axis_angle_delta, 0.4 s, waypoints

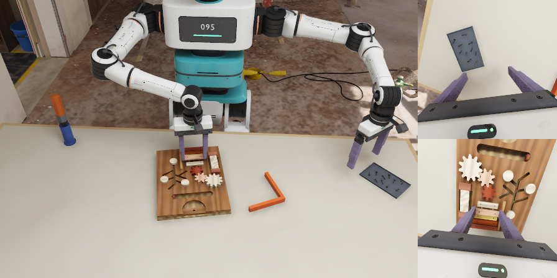R 410 -34 57, 0 0 -100, 18 -98 0, 68. L 423 564 95, 0 0 -100, 59 -81 0, 122. Base. Camera 1364 76 975, -75 -4 -66, -6 100 0

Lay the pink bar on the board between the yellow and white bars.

right position: 0.0 0.0 0.0; rotation: 0.22 0.26 0.94 0.1; gripper: 6.3
left position: 1.4 9.6 -3.7; rotation: 0.06 -0.01 1.00 6.7
